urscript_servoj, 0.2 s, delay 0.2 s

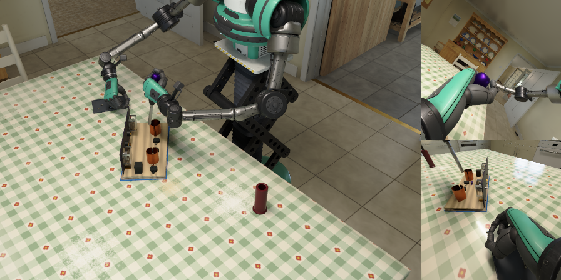R joints 29 40 -34 67 96 -68 -37, 454 -216 26, -41 39 -83, 74 67 -5, 0, tips 18 38 106, 19 51 108, 7 44 68, -10 41 61, -21 40 55. L joints 24 23 -30 86 127 -71 -15, 388 -17 262, -67 -74 -6, -69 65 -31, 0, tips 36 -64 103, 20 -37 69, 6 -35 69, -9 -31 65, -21 -30 63. Torso joints 318. Base. Camera 989 1219 1069, -43 -64 -63, -83 56 -1
servoj([0.5033, 0.6973, -0.5870, 1.1717, 1.6817, -1.1881, -0.6480]) # right
rq_move(255) # right
set_thumb([0.018, 0.038, 0.106]) # right
set_index([0.019, 0.051, 0.108]) # right
set_middle([0.007, 0.044, 0.068]) # right
set_ring([-0.010, 0.041, 0.061]) # right
set_little([-0.021, 0.040, 0.055]) # right
servoj([0.4156, 0.4040, -0.5238, 1.5029, 2.2174, -1.2323, -0.2700]) # left
rq_move(255) # left
set_thumb([0.036, -0.064, 0.103]) # left
set_index([0.020, -0.037, 0.069]) # left
set_middle([0.006, -0.035, 0.069]) # left
set_ring([-0.009, -0.031, 0.065]) # left
set_little([-0.021, -0.030, 0.063]) # left
set_torso([0.318])
set_base([0.000, 0.000, 0.0000])

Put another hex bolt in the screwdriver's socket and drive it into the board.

servoj([0.6418, 0.5295, -0.6573, 0.9503, 1.7120, -1.4210, -0.8334]) # right
set_thumb([0.018, 0.040, 0.105]) # right
set_index([0.020, 0.049, 0.106]) # right
set_middle([0.007, 0.044, 0.069]) # right
set_little([-0.022, 0.040, 0.055]) # right
servoj([0.4760, 0.2952, -0.6586, 1.3491, 2.0861, -1.5129, -0.6844]) # left
set_thumb([0.034, -0.065, 0.102]) # left
set_index([0.021, -0.047, 0.056]) # left
set_middle([0.005, -0.043, 0.058]) # left
set_ring([-0.010, -0.040, 0.052]) # left
set_little([-0.022, -0.039, 0.047]) # left
